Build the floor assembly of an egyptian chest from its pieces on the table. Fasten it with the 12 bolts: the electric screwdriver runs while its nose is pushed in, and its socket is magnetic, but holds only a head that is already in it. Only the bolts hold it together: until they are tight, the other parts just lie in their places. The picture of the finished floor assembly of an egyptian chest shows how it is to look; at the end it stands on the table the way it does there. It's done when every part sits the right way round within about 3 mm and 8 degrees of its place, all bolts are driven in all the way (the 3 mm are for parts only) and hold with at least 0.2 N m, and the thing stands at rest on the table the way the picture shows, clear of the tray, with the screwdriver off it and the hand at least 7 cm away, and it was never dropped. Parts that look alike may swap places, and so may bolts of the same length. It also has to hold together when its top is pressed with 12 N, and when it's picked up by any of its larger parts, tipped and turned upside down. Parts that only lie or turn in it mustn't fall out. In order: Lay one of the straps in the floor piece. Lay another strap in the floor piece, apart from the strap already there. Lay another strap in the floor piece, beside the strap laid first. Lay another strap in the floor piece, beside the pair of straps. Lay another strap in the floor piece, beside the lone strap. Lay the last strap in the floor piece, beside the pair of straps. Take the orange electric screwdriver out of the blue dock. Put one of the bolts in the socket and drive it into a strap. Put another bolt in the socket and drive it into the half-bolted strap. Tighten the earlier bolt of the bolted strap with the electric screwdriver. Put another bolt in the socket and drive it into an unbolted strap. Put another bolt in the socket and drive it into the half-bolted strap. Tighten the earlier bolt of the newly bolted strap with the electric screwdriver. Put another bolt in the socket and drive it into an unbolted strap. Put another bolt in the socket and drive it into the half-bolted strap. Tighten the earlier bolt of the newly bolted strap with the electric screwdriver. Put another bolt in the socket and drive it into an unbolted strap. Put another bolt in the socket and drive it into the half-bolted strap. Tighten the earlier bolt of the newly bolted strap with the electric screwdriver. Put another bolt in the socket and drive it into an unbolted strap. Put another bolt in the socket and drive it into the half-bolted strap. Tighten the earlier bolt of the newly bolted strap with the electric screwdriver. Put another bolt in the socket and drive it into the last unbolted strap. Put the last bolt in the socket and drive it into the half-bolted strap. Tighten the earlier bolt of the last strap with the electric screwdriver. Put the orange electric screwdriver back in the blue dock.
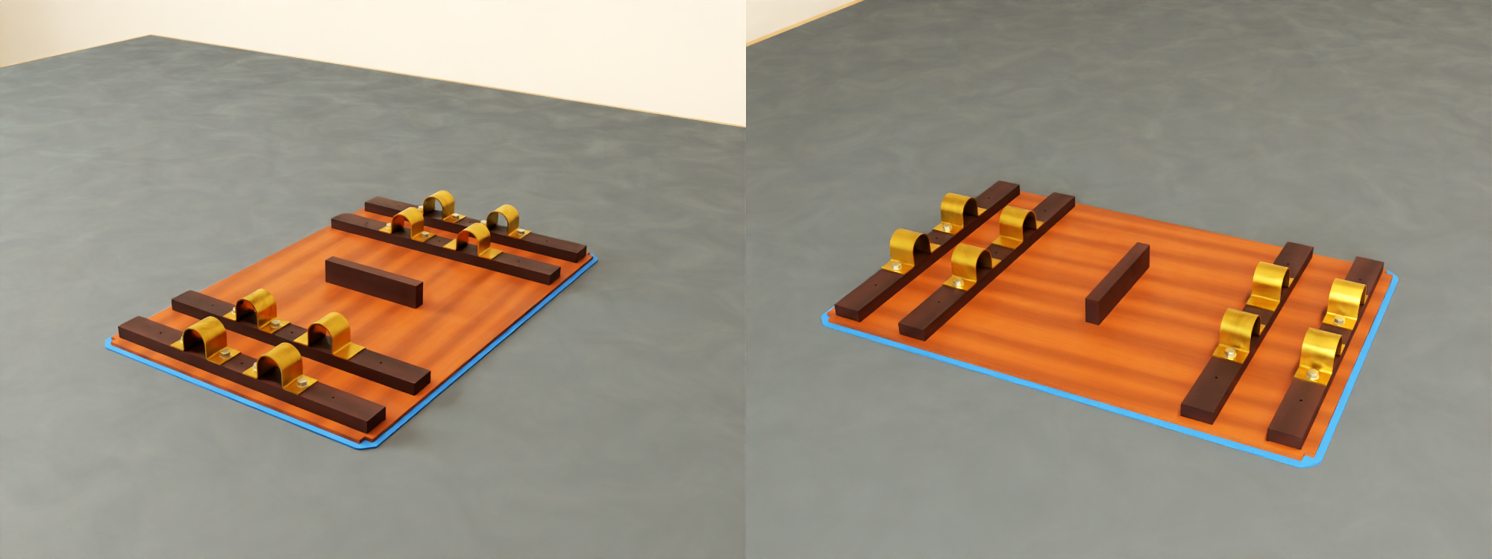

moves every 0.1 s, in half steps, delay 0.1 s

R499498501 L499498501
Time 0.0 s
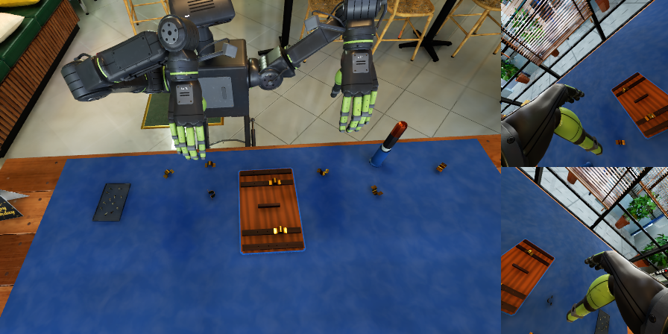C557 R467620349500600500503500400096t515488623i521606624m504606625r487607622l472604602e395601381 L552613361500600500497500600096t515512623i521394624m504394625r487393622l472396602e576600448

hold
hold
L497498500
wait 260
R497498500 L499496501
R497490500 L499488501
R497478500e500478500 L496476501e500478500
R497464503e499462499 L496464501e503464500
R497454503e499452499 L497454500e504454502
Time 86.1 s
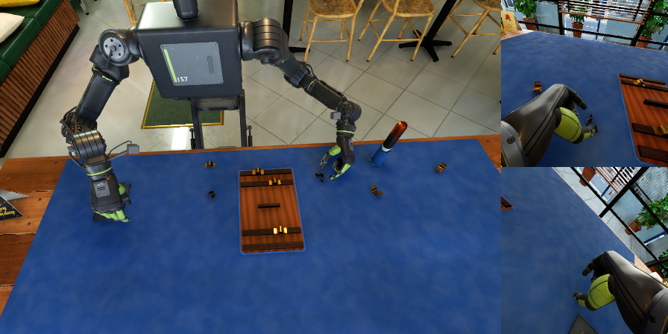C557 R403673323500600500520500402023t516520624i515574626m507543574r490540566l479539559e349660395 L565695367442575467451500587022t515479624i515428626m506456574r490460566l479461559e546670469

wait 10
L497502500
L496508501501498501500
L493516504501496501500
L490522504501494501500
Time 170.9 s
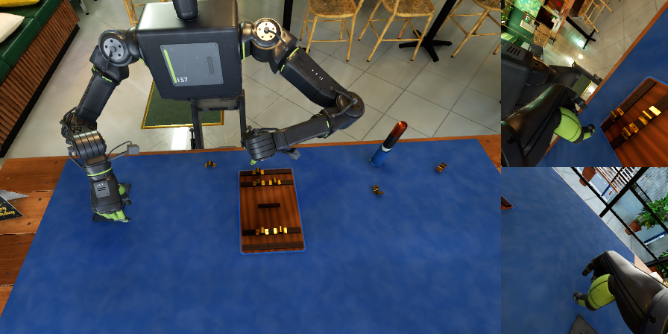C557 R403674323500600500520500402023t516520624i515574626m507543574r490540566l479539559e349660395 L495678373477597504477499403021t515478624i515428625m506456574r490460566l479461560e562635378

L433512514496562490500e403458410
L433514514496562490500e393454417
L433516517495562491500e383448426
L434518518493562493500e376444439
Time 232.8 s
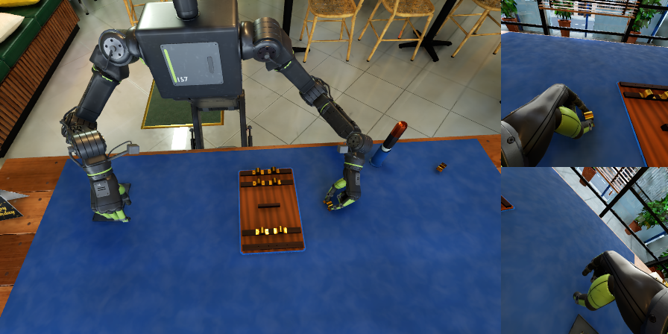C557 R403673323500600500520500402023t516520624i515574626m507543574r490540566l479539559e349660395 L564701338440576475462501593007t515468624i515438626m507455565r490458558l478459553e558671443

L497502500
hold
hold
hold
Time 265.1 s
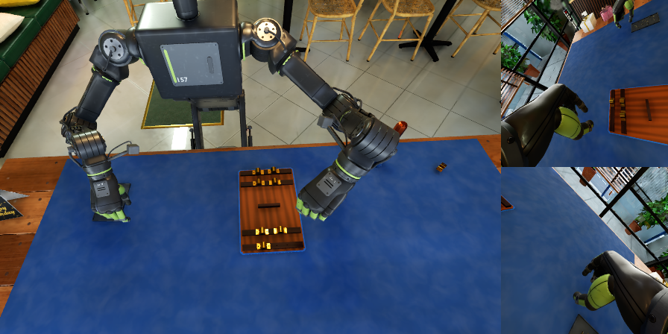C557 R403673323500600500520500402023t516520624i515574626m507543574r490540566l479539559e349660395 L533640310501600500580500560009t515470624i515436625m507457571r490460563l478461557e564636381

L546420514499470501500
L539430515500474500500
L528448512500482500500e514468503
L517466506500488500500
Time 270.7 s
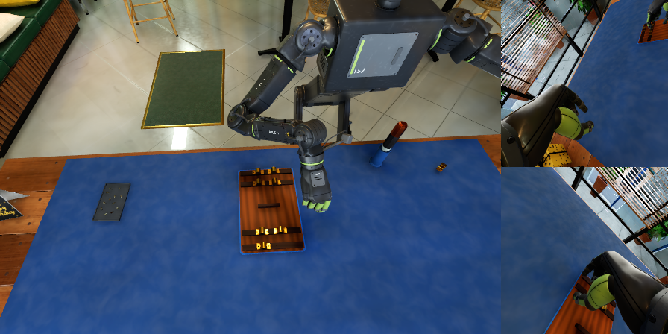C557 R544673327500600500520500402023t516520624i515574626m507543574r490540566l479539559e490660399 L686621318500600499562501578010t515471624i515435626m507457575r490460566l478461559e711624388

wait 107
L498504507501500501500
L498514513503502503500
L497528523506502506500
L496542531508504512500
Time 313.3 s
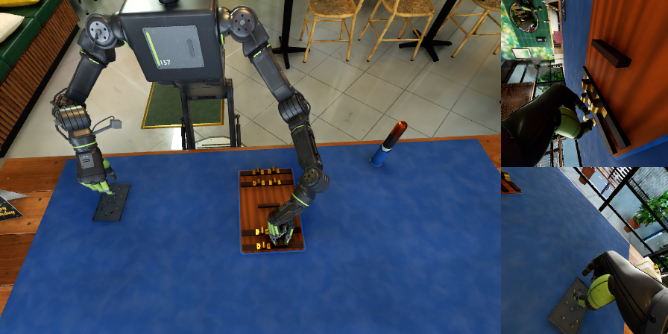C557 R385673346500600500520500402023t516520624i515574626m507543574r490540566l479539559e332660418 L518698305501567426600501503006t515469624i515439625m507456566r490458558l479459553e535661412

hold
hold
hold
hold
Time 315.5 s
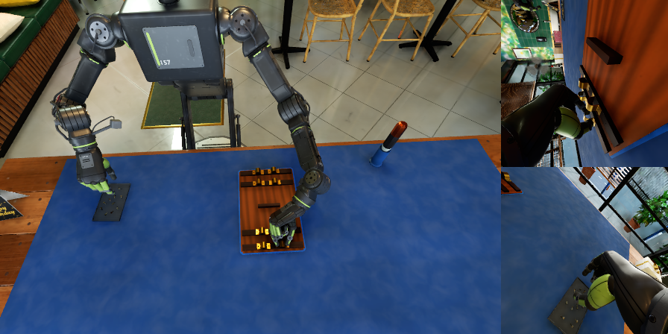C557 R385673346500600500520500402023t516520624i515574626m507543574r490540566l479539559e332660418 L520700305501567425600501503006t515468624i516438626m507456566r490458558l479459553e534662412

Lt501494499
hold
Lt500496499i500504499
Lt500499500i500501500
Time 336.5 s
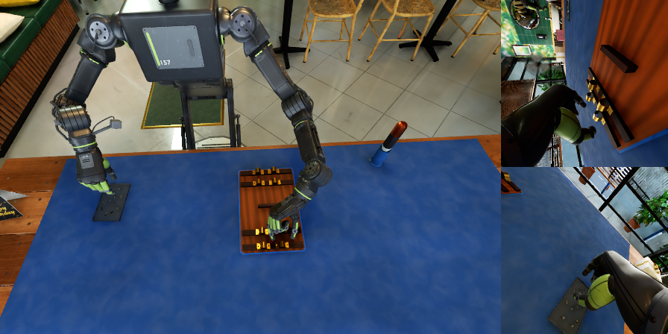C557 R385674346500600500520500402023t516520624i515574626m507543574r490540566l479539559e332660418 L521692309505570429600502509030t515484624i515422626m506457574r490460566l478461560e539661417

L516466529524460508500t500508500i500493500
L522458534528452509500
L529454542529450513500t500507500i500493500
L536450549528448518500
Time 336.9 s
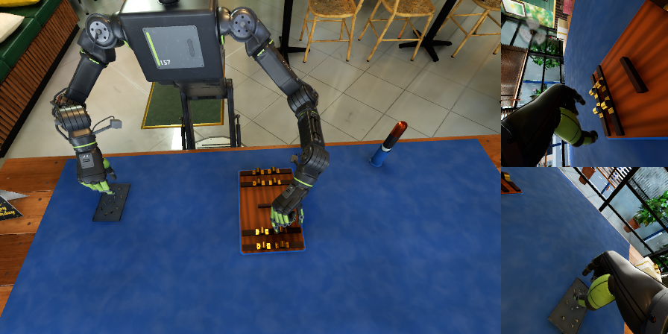C557 R385673346500600500520500402023t516520624i515574626m507543574r490540566l479539559e332660418 L526685317520583448591504542042t515492624i515414626m506457574r490460566l478461560e545658422

L545448556528450521500t500507500i500493500
L554448562525454523500
L559448565523456525500t500507500i500493500e533478535
L561446567523456525500
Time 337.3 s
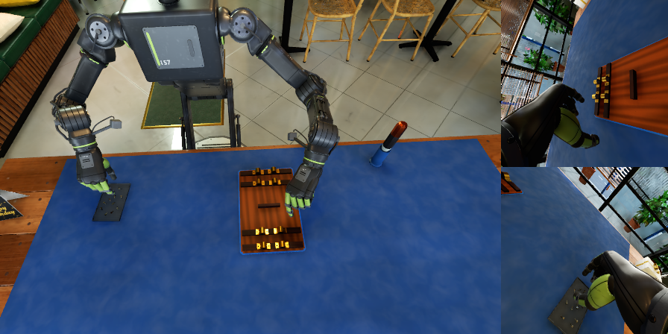C557 R385673346500600500520500402023t516520624i515574626m507543574r490540566l479539559e332660418 L536676329521593469572507569052t515499624i515407626m506457574r490460566l478461560e551654427

L562446568521456525500t500506500i500494500
L563450567516458526500
L568452568515460527500t500506500i500495499
L569452570513462529500
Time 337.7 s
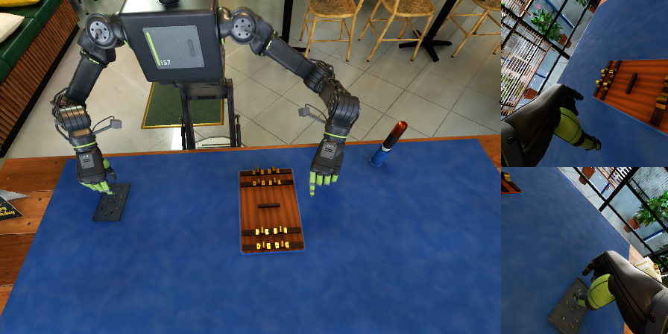C557 R385673346500600500520500402023t516520624i515574626m507543574r490540566l479539559e332660418 L551664346507599489542507590064t515507624i515399625m506457574r490460566l478461560e560647440

L569452570509464530500t500505499i500495499e514488547
L569454570508466528500
L569456570506466530500
L570458571503466530500
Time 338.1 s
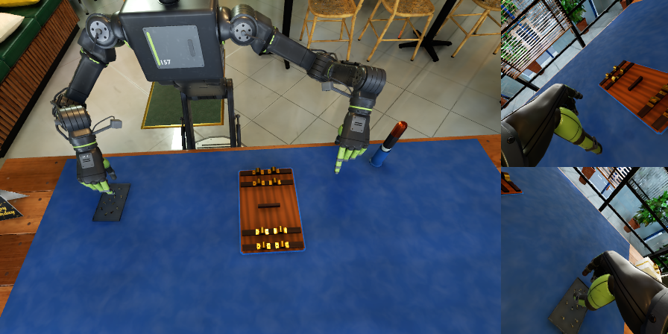C557 R385673346500600500520500402023t516520624i515574626m507543574r490540566l479539559e332660418 L564655359489599494518508598070t515511623i515396624m506457574r490460566l478461560e562646447

L573462571502466531500
L577464573501464533500
L577466573496464534500
L579470574495462535500
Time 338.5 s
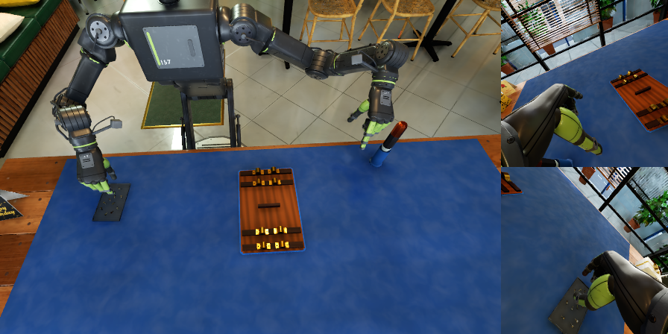C557 R385673346500600500520500402023t516520624i515574626m507543574r490540566l479539559e332660418 L579647374468594488489509599071t515512623i515396624m506457574r490460566l478461560e562648454

L577474573492462535500
L576480571488462536500
L575488567483462538500
L571498560479462536500
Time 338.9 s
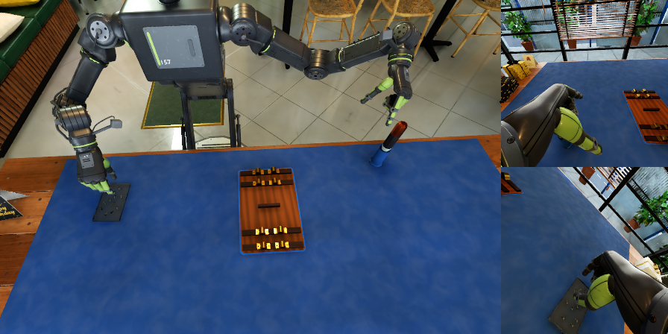C557 R385673346500600500520500402023t516520624i515574626m507543574r490540566l479539559e332660418 L595641389450581468459510591071t515512623i515396624m506457574r490460566l478461560e560650457

L567508553476460536500
L563518545471458536500
L557530537468458536500
L549542525464458534500
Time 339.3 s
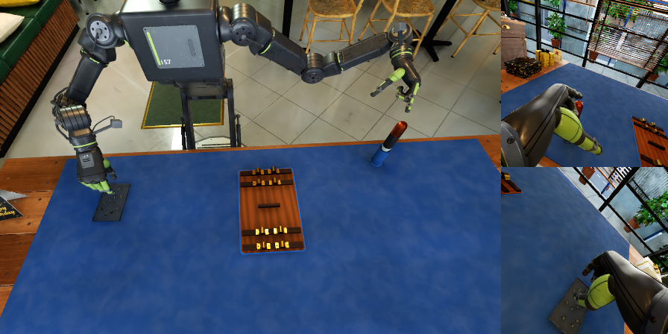C557 R385673346500600500520500402023t516520624i515574626m507543574r490540566l479539559e332660418 L610642398445556438431511572071t515512623i515396624m506457574r490460566l478461560e557654458

L537554507461460532500
L524570491458460529500
L513578479458462523500
L504576472463466519500
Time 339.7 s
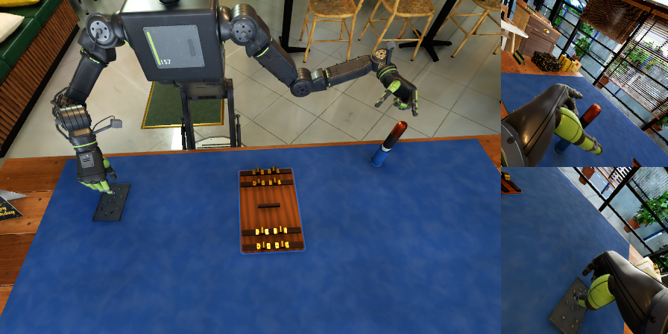C557 R385673346500600500520500402023t516520624i515574626m507543574r490540566l479539559e332660418 L618656398461518410410510542071t515512623i515396624m506457574r490460566l478461560e543670450

L499562473470472515500
L498542483479482509500
L497524491487490507500
L499510496494494503500
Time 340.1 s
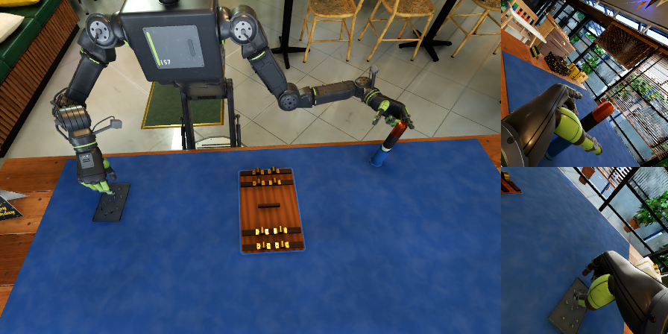C557 R385673346500600500520500402023t516520624i515574626m507543574r490540566l479539559e332660418 L619665393473500404404508527071t515512623i515396624m506457574r490460566l478461560e534675443

hold
hold
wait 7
Li501498499m500500506r500501502
Li503498500m499494525r500503517l501502508
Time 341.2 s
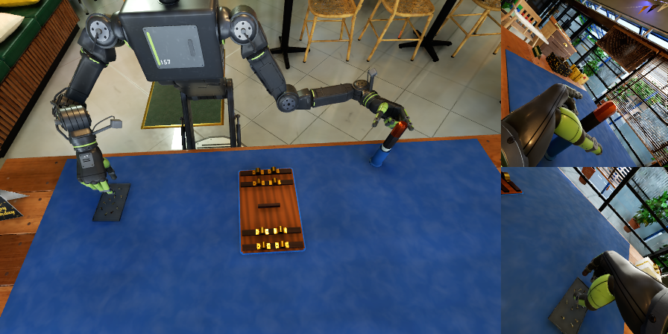C557 R385673346500600500520500402023t516520624i515574626m507543574r490540566l479539559e332660418 L619666393475498403403508525071t515512623i515396624m506457574r490460566l478461560e533676442

Li505498500m498469545r498483545l500496531
Li505498499m498445541r496450552l496468547
Li503499500m499450523r497435535l491438533
Lm500469505r500457511l493444511
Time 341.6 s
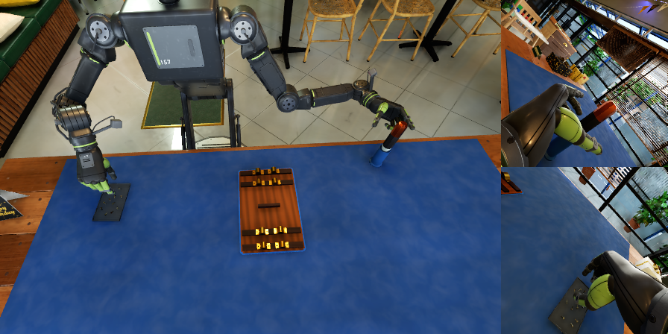C557 R385673346500600500520500402023t516520624i515574626m507543574r490540566l479539559e332660418 L619666393475498403403508525091t515512623i520395624m504416624r487430620l474446604e533676442

Lm500486500r501480499l498469496
Lr500491498l501489496
Ll501494497
hold
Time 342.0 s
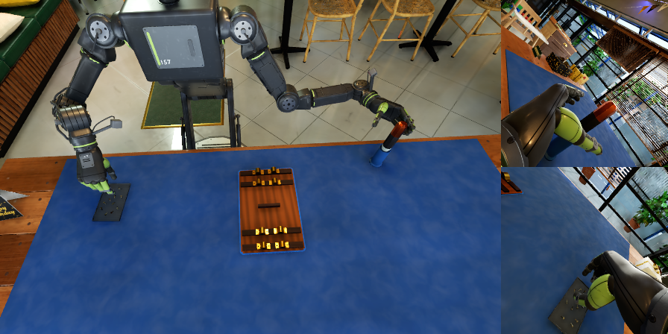C557 R385673346500600500520500402023t516520624i515574626m507543574r490540566l479539559e332660418 L619666393475498403403508525096t515512623i521394624m504395626r488395622l471399604e533676442

hold
hold
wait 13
L497498497
L495496486
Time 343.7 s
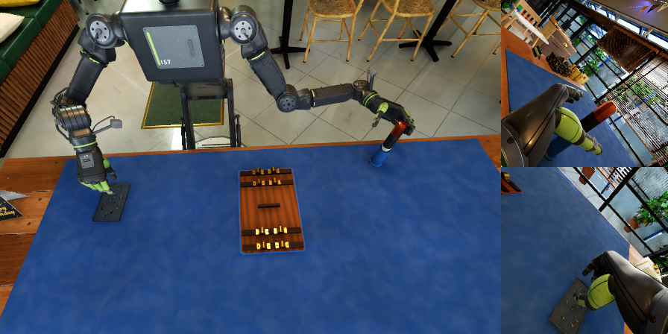C557 R385673346500600500520500402023t516520624i515574626m507543574r490540566l479539559e332660418 L619666393475498403403508525096t515512623i521394624m504394626r487394622l472396602e533676442

L491496470
L487496452
L485494440
L483492436
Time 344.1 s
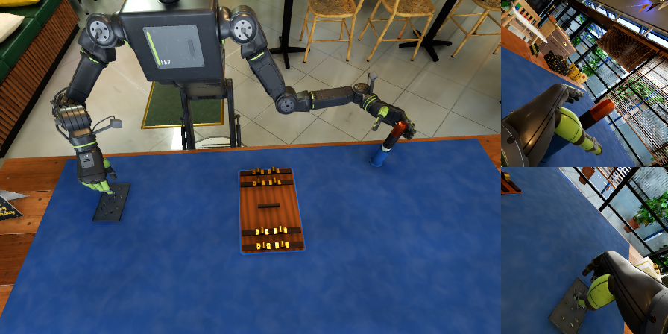C557 R385673346500600500520500402023t516520624i515574626m507543574r490540566l479539559e332660418 L617666385475498403403508525096t515512623i521394624m504394626r487394622l472396602e531676437

L482494437
L484494446
L488494456
L490496466
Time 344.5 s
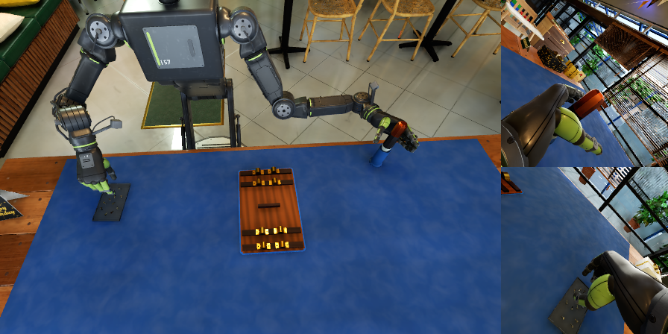C557 R385673346500600500520500402023t516520624i515574626m507543574r490540566l479539559e332660418 L614665372475498403403508525096t515512623i521394624m504394626r487394622l472396602e528676430

L491498476
L493498487
L496496493
L496496496
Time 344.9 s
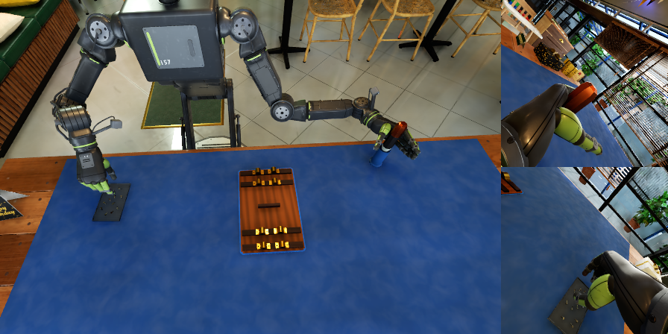C557 R385673346500600500520500402023t516520624i515574626m507543574r490540566l479539559e332660418 L613665367475498403403508525096t515512623i521394624m504394626r487394622l472396602e527676429

hold
hold
hold
hold
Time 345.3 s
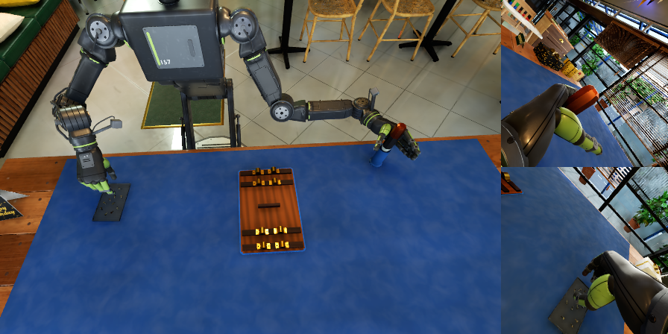C557 R385673346500600500520500402023t516520624i515574626m507543574r490540566l479539559e332660418 L613665366475499403403508525096t515512623i521394624m504394626r487394622l472396602e527676428

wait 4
Lt503494502i500514503m500504500
Lt509474504i500548496m501528497r500516502l501505503
Lt514451498i499565468m501560471r501551490l503532507
Lt515437482i500545443m501557449r503568454l506562489
Lt511453480i499514447m500531448r503547438l506560457
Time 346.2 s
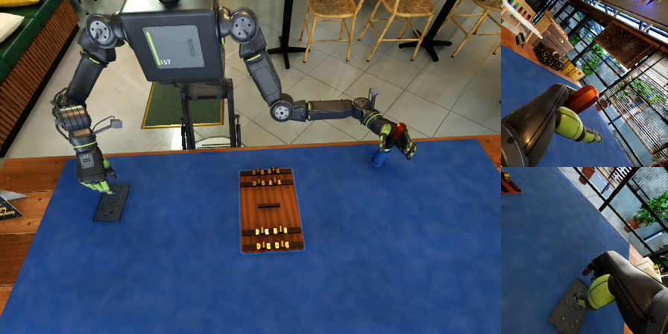C557 R385673346500600500520500402023t516520624i515574626m507543574r490540566l479539559e332660418 L613665366475499403403508525011t526475626i521456606m505443609r488432618l473418610e527676428

Lt504473482i500496474m500507468r501515452l504531447
Lt502490492i500497488r500499480l500504465
Lt501495493i500495491m501500490r500497488l499497487
L499498501499500501500t500493492i500496489m501499489r500496488l499494485
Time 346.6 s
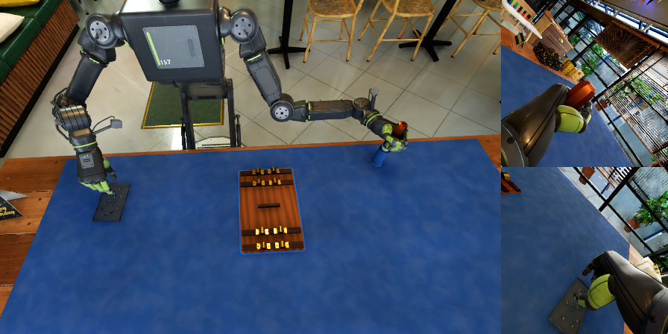C557 R385673346500600500520500402023t516520624i515574626m507543574r490540566l479539559e332660418 L613665366475499403404508525000t534441607i520461572m505461573r490466569l478467567e527676428

Lt500494494i501494490m501498489r500494489l500494485
Lt500494496i501494489m500498488r500494488l500492486
Lt500495497i501493488m500497487r500493488l500491485
L497494503r499493487l500491483
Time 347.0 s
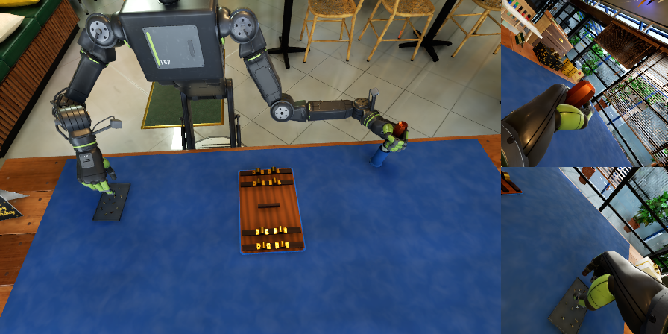C557 R385673346500600500520500402023t516520624i515574626m507543574r490540566l479539559e332660418 L613665366475498403403508525000t535436601i520462571m505462572r491466568l478467566e527675428

L497486503t499495497i500492488m500496487r499492486l499491484
L497476503i500491487m500495487r499491486l499491483
L498462504m500494486r499491485
L497450503r499491484l500491482
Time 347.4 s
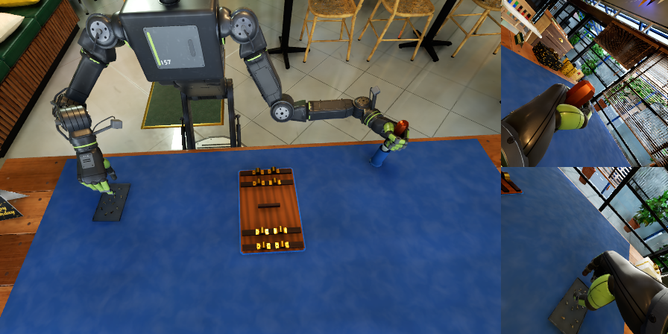C557 R386673346500600500520500402023t516520624i515574626m507543574r490540566l479539559e332660418 L613662366475498403403507525000t534435601i520462570m505462571r490466567l478467565e527676428

L499442501i501492487m501493485l500491483e507492490
L499434501501500499500t499495498i501492486l500491483
L500430503
L498430504r500491484l500491482
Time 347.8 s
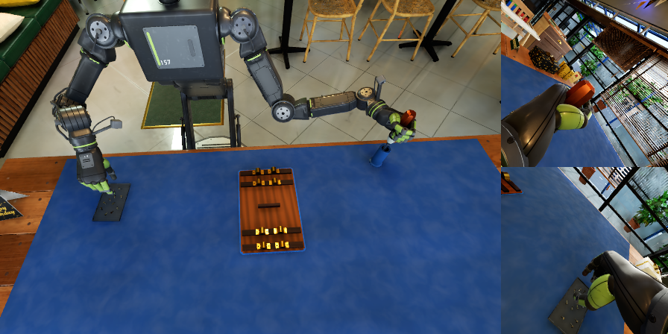C557 R385673346500600500520500402023t516520624i515574626m507543574r490540566l479539559e332660418 L613650366475498403403507525000t534435602i520462570m506462571r490467566l478468564e528674427

L497438503t499494497m500494484
L497456503
L499472501t499494496l500490482
L499484501m500494484r499490484
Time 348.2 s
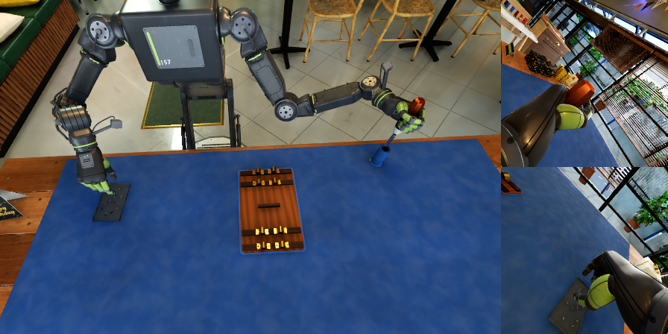C557 R385673346500600500520500402023t516520624i515574626m507543574r490540566l479539559e332660418 L613640366475498403403507525000t535436603i520462570m505462571r491468566l479469564e531672426

Lt499493495i501491486m500494483
L497494503l500490482
hold
Lm501494482l500490481
hold
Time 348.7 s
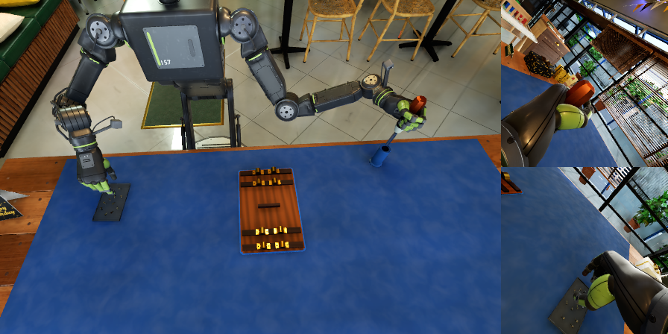C557 R385673346500600500520500402023t516520624i515574626m507543574r490540566l479539559e332660418 L613639366475498403403507525000t535435602i520463569m505463570r491468565l479469563e532672426

Lt498493495i500491486r500490484
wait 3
Lm500492484
Lr499490484
hold
hold
Ll499490481
Li501492485
Lm499492484
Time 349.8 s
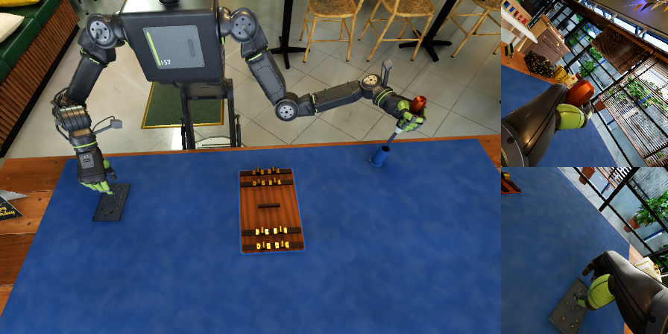C557 R385673346500600500520500402023t516520624i515574626m507543574r490540566l479539559e332660418 L613639366475498403403507525000t535435602i520463569m506464569r491468565l479469563e532672426

hold
hold
Lt498493495m500492485
hold
hold
hold
Lm500491485
hold
hold
Lt497493496l499490482
hold
Lm500491486
hold
Lt498493495
hold
Li500491486
hold
hold
hold
hold
Lt499493495
hold
hold
hold
hold
Li501491486m500491486
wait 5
Ll499491481
hold
hold
hold
Ll499490482
Lm500491486
hold
hold
hold
hold
Lt498492496
hold
hold
Lt498492495l500490482
Lm500492485
Lr500489485
hold
Lt498492494
hold
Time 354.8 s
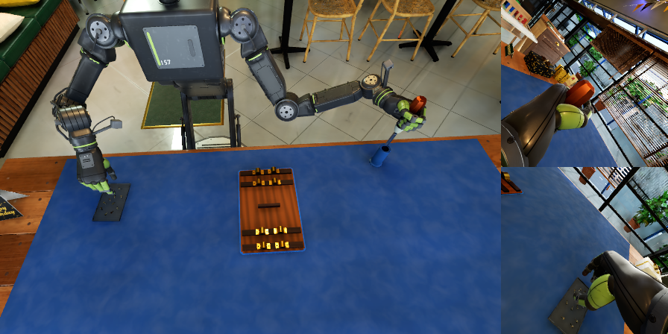C557 R385673346500600500520500402023t516520624i515574626m507543574r490540566l479539559e332660418 L613639366475498403403507525000t535434602i520463569m505464569r491468565l478470563e532672426

Lm500492484
hold
hold
hold
hold
hold
Lr499489485
hold
hold
hold
Li501491486
Lm500491486
hold
Ll499490482
hold
hold
hold
hold
Lt498492494
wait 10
Lm500491487
Lt499493495
hold
hold
hold
Lr499489485l500490482
hold
hold
hold
Lt498493496
hold
Lm500491486
hold
Lt498493495
hold
Lm500492485
Ll499490482
hold
Lt499494496
hold
hold
hold
Lm500491486
hold
hold
hold
hold
hold
hold
hold
hold
hold
Ll499490483
hold
hold
hold
hold
Lm500491487
hold
hold
Lr499489486
hold
Ll500490482
hold
hold
hold
hold
Lr499490485
hold
hold
hold
hold
hold
hold
Ll499490482
hold
hold
hold
hold
hold
hold
hold
Lr499490484
hold
Lt498495497
hold
hold
Rt499497501i499504501
Rt499488501i499514501 Lr500489485
Rt500477501i500524500
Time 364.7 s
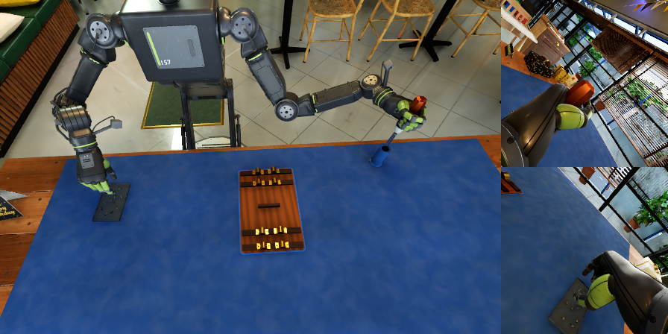C557 R385673346500600500520500402026t515518625i515576626m507543574r490540566l479539559e332660418 L613639366475498403403507525000t535435602i520463569m506464569r491468565l478470563e532672426

Rt500473498i500526497
Rt501480497i501517497
Lt499494496
Rt500496499
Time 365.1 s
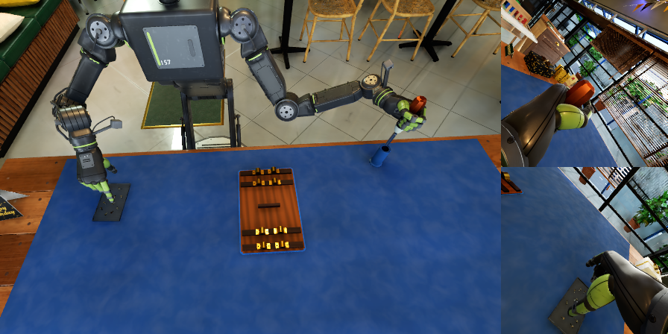C557 R385673346500600500520500402068t515490624i515605624m507543574r490540566l479539559e332660418 L613639366475498403403507525000t535435602i520463569m506464569r491468565l478470563e532672426

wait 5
Lm499491486
hold
hold
hold
R496500504500498500500t500508501i500493501 Lr499490484
R487504507503494497500t500511501i500489501
R477508511506486494500t500513501i500488501
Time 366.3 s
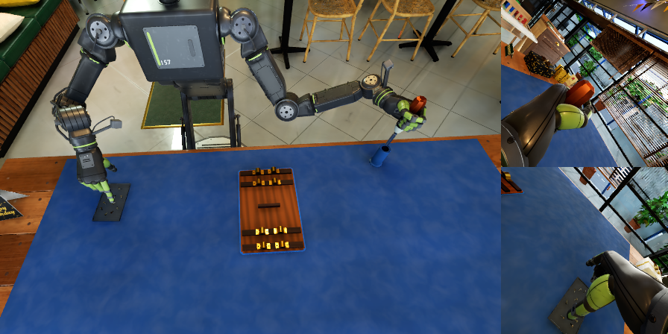C557 R385674347500600501522501402060t515495624i515598626m507543574r490540566l479539559e331660419 L613639366475498403403507525000t535435602i520463569m505464569r491468565l478470563e532672426

R461518520509474492500t500510497i500492498
R445526530513462490500t500511491i500490489 Lt498493496m500491487
R431532535519452488500t501513483i501488483
R426536535520450486500i501490485
